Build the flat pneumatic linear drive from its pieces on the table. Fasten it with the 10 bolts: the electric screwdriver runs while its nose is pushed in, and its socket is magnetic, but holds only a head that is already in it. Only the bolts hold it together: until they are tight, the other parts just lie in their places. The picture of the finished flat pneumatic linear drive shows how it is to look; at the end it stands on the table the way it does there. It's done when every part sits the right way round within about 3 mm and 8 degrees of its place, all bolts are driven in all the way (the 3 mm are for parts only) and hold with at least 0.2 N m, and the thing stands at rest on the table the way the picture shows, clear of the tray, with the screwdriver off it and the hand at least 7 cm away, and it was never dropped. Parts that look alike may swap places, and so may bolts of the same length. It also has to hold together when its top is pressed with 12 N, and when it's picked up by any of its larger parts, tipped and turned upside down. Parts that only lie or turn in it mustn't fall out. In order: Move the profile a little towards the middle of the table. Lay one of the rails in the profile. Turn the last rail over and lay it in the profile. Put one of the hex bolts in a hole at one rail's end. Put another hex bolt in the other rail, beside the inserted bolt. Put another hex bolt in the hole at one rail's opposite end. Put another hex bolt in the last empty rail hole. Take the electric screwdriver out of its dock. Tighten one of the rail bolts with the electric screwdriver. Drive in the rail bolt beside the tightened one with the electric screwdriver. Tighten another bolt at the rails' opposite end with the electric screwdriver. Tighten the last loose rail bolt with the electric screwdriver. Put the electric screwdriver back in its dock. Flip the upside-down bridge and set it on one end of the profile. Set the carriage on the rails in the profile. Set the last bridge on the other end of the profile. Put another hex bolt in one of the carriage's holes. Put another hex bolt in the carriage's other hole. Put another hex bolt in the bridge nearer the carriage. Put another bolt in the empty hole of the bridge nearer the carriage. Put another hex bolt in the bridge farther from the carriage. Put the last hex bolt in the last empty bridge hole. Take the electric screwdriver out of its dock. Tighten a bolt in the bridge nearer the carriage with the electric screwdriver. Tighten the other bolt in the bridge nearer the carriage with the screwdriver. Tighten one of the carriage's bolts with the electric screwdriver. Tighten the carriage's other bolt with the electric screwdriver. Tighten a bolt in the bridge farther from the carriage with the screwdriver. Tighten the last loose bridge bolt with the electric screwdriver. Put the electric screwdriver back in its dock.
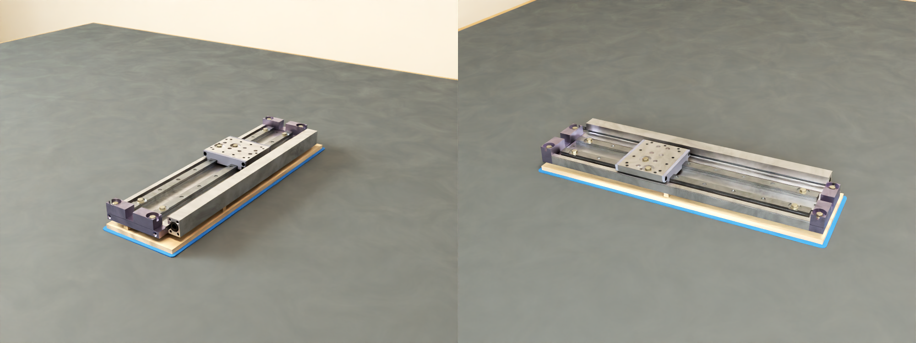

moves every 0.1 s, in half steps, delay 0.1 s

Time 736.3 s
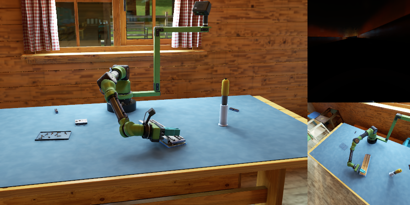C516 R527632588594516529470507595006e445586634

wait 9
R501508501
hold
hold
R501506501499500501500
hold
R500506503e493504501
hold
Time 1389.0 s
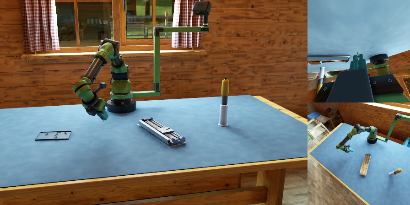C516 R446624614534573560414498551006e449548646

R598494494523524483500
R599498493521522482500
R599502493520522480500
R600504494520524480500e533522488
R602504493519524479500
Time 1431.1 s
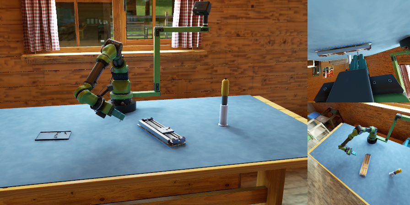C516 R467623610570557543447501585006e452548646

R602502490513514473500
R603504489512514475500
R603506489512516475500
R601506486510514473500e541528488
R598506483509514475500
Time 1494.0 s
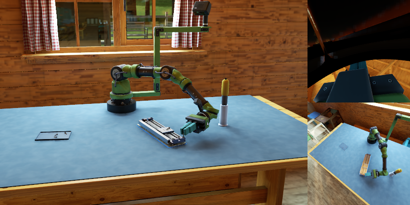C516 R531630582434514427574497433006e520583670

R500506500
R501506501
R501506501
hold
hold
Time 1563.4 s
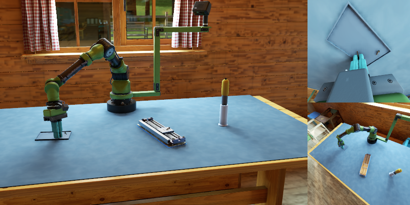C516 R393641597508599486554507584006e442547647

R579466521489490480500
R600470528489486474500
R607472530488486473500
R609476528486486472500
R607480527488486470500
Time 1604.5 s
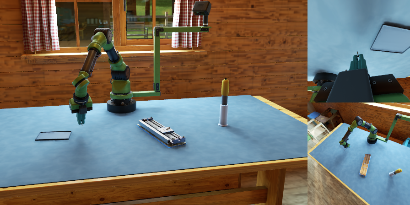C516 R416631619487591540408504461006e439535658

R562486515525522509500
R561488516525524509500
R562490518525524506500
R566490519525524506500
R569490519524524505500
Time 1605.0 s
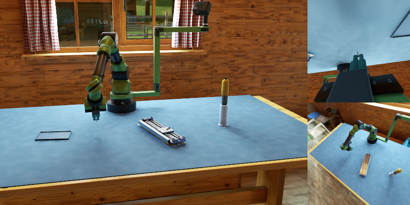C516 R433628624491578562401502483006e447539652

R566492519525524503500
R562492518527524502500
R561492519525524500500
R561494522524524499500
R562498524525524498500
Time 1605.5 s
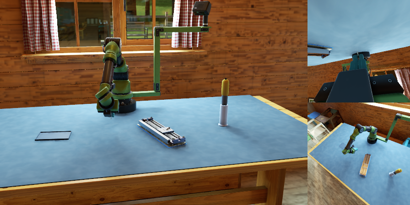C516 R451625630505561579400499506006e452545648

R562502521525524498500
R562502521525524498500
R562500521526524495500
R561500522524524493500
R558500522524524493500
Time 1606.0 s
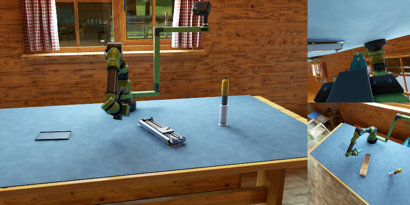C516 R468625636525540588404498528006e454550644

R558500522524524493500
R559502521523524492500
R555506519521524490500
R546508516519522490500
R532514510513516493500
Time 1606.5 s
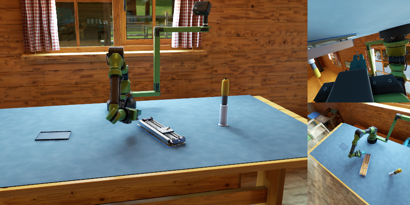C516 R483626642547518587412495548006e456555641

R518518505507508496500
R508510503
R501504501500502500500
R500500500
hold
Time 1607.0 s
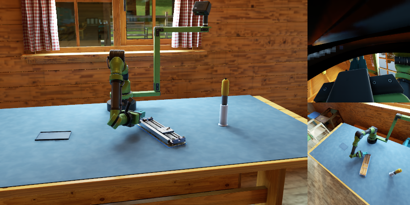C516 R487629644553512584416495553006e457558640

hold
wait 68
R500502500501500501500
R501504499503500503500
R501506499
R501508501
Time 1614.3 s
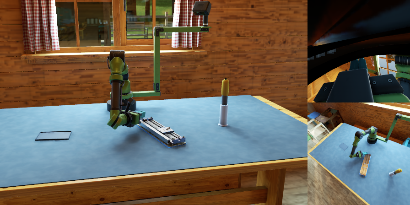C516 R487629644552512584416494553006e457559640

R501508501
R501506501
R500506500
R501506501
R501504501
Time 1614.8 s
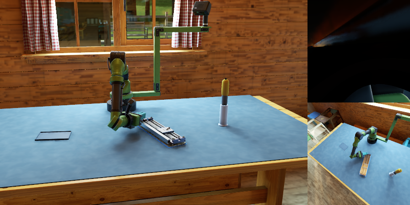C516 R487631644552512584416494553006e458560639

R501504501
R500504500
hold
R500502500499500501500
hold
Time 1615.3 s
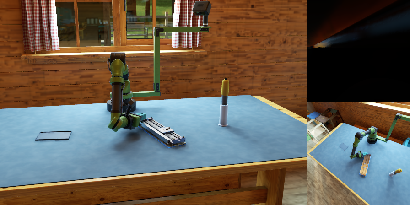C516 R487632644552512584416494553006e458561639

hold
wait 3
R500498500500500500514
R500498500500500500508
hold
hold
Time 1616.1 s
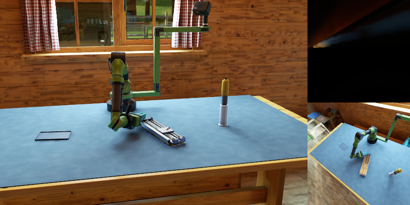C516 R487632644552513584416493553006e458560639

hold
hold
hold
hold
hold
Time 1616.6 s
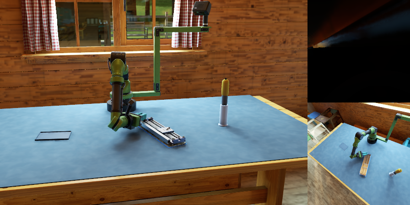C516 R487632644552513584416493553014e458560639

hold
hold
hold
hold
hold
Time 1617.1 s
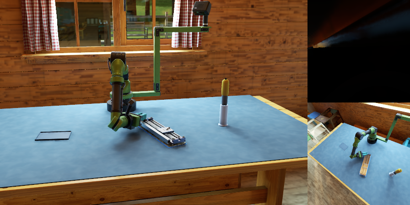C516 R487632644552513584416493553014e458560639

hold
hold
hold
hold
hold
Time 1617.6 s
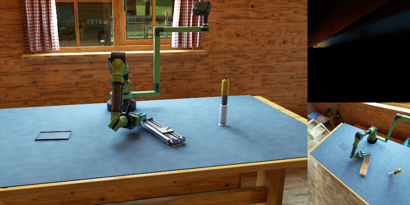C516 R487632644552513584416493553014e458560639

hold
hold
hold
hold
hold
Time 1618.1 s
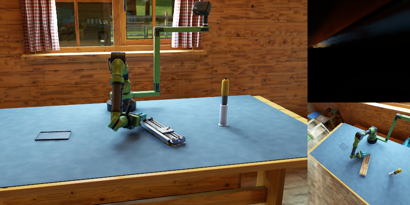C516 R487632644552513584416493553014e458560639

hold
hold
hold
hold
hold
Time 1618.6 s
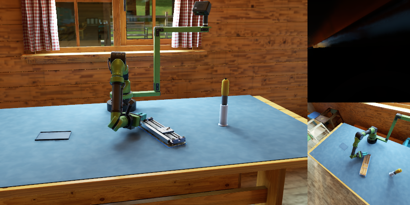C516 R487632644552513584416493553014e458560639

hold
hold
hold
hold
hold
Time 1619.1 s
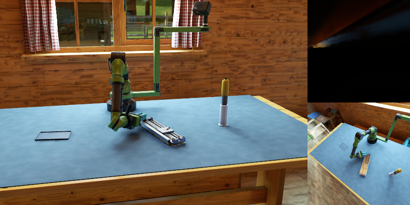C516 R487632644552513584416493553014e458560639

hold
hold
hold
hold
hold
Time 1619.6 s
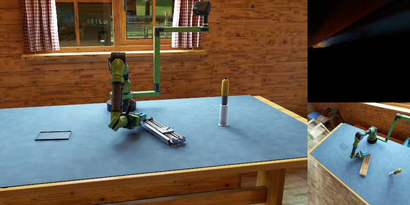C516 R487632644552513584416493553014e458560639

hold
hold
hold
hold
hold
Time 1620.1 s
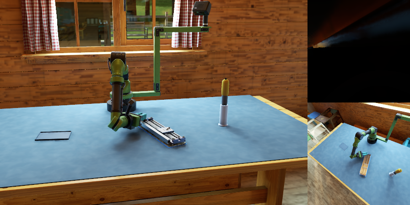C516 R487632644552513584416493553014e458560639

hold
hold
hold
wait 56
R504484501499498501500
R510462502496496501540
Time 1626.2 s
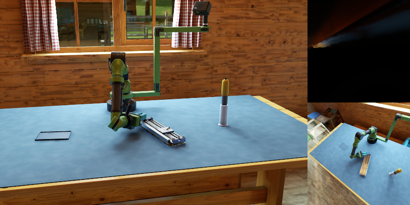C516 R487632644552513584416493553014e458560639

R520452503489490505540
R530452505480484511540
R537458503474482514540
R541466502473482515540
R542470503473482512528
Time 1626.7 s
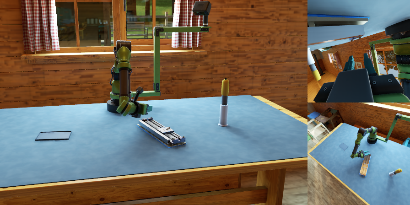C516 R494620645542528586411494545038e465547647

R544468502473480510500
R542470503472480511500
R541472505472482511500
R542472503472482508500
R544472499472482508500
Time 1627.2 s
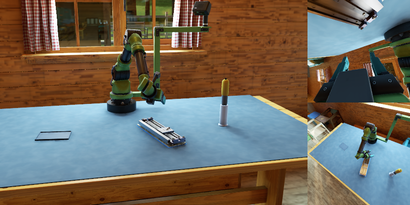C516 R505612646522555581405495530066e476535660

R545474498470482507500
R545474498472482505500
R547474499472482505500
R547474502470482504500
R547474502469480502500
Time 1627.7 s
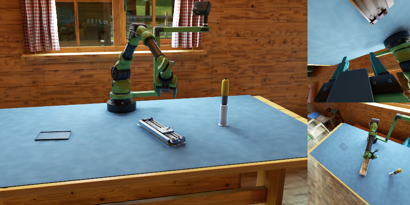C516 R518605646505576565401495514066e481529671

R547474499470480501500
R548476501470482501500
R548474501469482500500
R551476501470482498500
R554480498470482498500
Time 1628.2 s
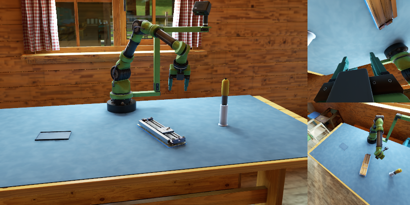C516 R531598647495592540400496497066e485525681

R554482498470482495500
R555482499470482495500e518496530
R557482501469482494500
R555482502470482493500
R555482502470482493500
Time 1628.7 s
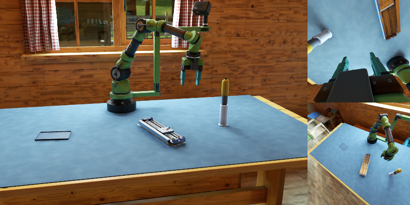C516 R546592647495599511402497480066e489524688

R558482505470482493500
R559482506470482490500
R558480505472482488500e498496510
R558480502472482488500e496498501
R558480499472482488500
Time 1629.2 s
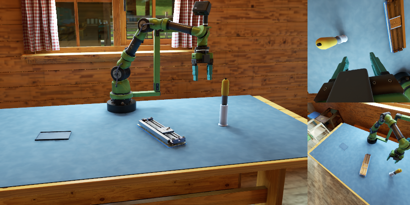C516 R562587649505599484407498464066e491523694

R561484502472482485500e503502503
R564488499472482485500
R561500491475484486500e510508493
R560516487479486487500
R540528481486492491500
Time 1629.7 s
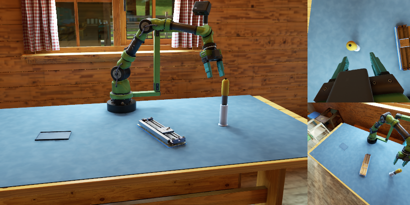C516 R579584649522590462414499449066e493525694

R521532482
R507522487
R503508494
hold
hold
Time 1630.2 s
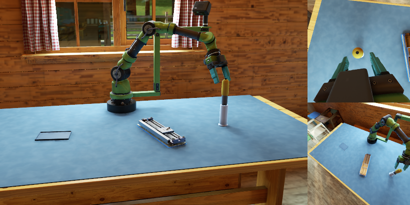C516 R585589645527586457416499446066e496527692

hold
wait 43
R503506497
R507520490500498500500
R509530486
R509534486
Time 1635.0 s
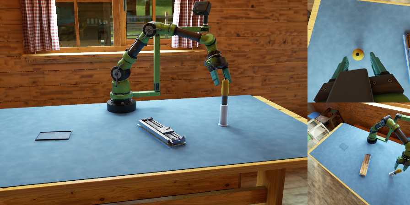C516 R586592644527586457416499446066e497528691

R509536483
R510534482
R510530485
R509526486
R506518489
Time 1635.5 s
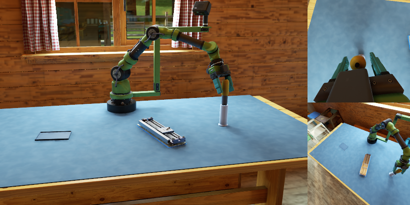C516 R589601640527587458416499446066e501533688

R503508494
hold
hold
R499500501501500499460
R500500500501500499460
R500500500500500500460
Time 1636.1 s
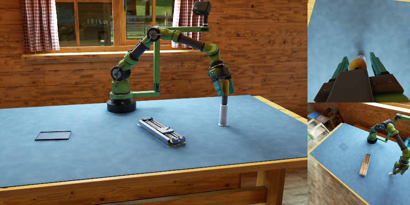C516 R590603639527586458416500446066e502534687

R500500500500500500460
R500500500500500500460
R500500500500500500490
R500500500500500500490
R500500500500500500490
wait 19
R500492500
R500472500
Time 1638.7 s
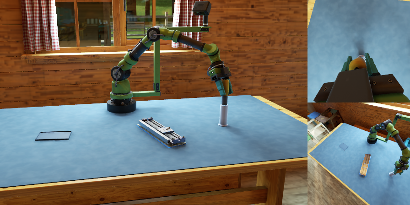C516 R590603639527587458416500446039e502534687

R500450500
R503440500
R503436500
R503436500
R501436499
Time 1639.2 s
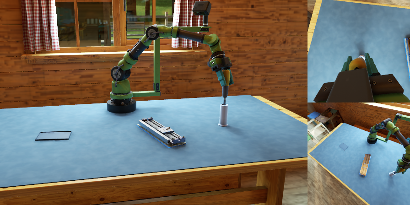C516 R590589639527587458416500446039e501532688

R500436500
R494438494
R479444481
R459454464
R440470447500502500500
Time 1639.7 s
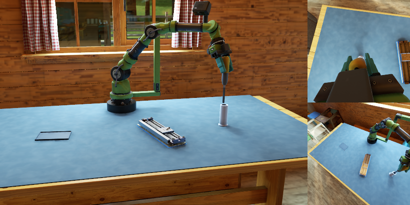C516 R587574636527587458416500446039e500531688

R425488437
R419500434500502500500
R420508435500504500500
R425514434
R426516432
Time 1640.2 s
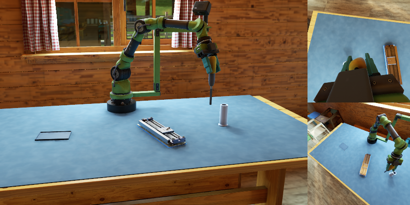C516 R567572618527587457415500448039e487525685

R429518430500502503500
R433522428
R436530426500502500500
R437532424500502500500
R439532428500502500500
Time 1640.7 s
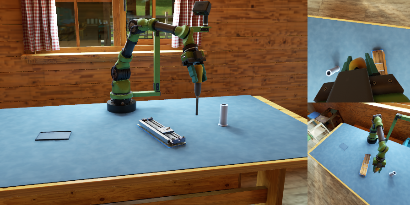C516 R548579597525587457414500449039e480524678

R444534434500502500500
R447538440500502500500
R457538450500502500500
R472536468
R487528484
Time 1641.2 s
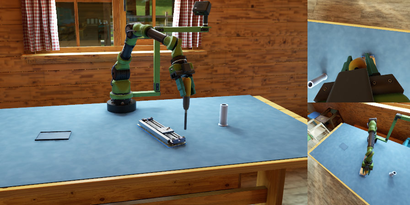C516 R535590581525587457413500450039e476529668

R494514494
hold
hold
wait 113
R500500503
R500502506
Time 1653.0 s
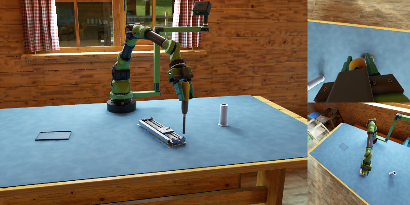C516 R534593579524587457413500450039e476530667

R501504507
R500506506
R499506504
R499506501
R500508500
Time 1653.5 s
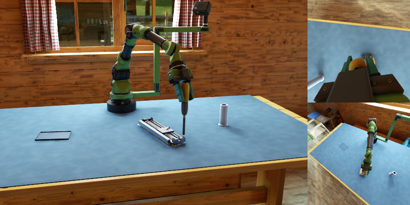C516 R534595581524587457413500450039e476529667

R500508500
R500506500
R499506501
R500506500
R500508500
